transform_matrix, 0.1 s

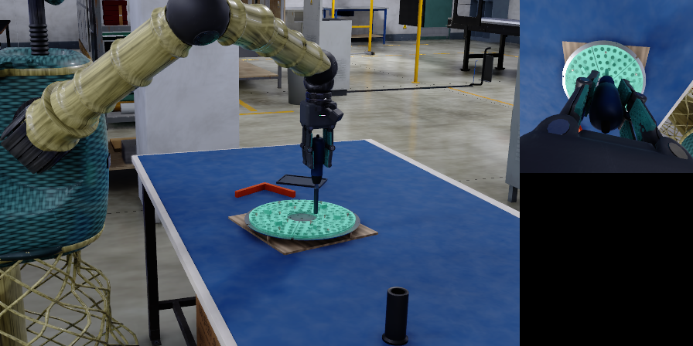R 729 -134 209, 1 2 -100, -99 -15 -1, 34. Base. Camera 370 -1765 646, 12 95 -27, 99 -13 0
matrix: 0.154 -0.988 0.006 0.729 -0.988 -0.154 0.016 -0.134 -0.015 -0.008 -1.000 0.209; gripper: 0.034
base: 0.000 0.000 0.000

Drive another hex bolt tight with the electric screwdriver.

matrix: 0.154 -0.988 0.005 0.720 -0.988 -0.154 0.019 -0.119 -0.018 -0.007 -1.000 0.207; gripper: 0.024
